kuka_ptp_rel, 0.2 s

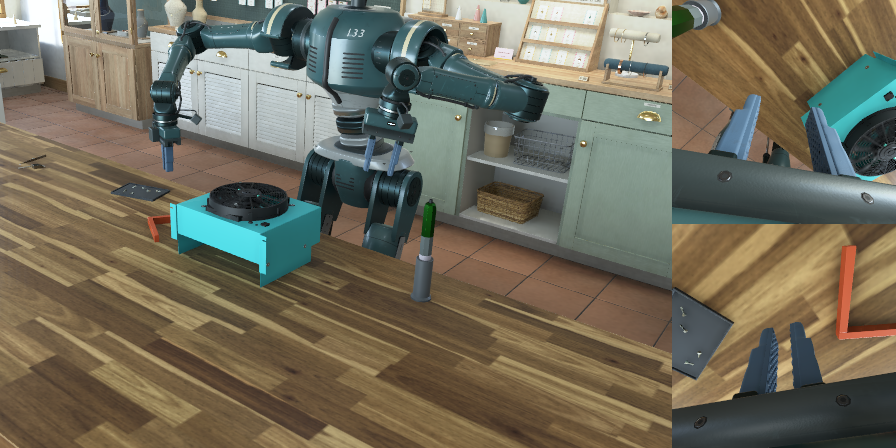R joints 63 79 -87 111 -103 70 -122, 362 -386 134, 0 1 -100, 41 91 1, 13. L joints 51 77 -43 122 -90 92 78, 374 316 295, 8 -14 -99, 58 -80 16, 43. Torso joints 469. Base. Camera 1639 1103 770, -76 -53 -38, -59 80 5

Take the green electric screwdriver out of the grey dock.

R: PTP_REL {A1 -1.84, A2 2.14, A3 0.23, A4 -5.97, A5 2.10, A6 -3.05, A7 2.57}
L: PTP_REL {A1 -1.27, A2 3.82, A3 0.03, A4 -0.69, A5 0.48, A6 -0.19, A7 -2.70}
L: GRIP(46.5)
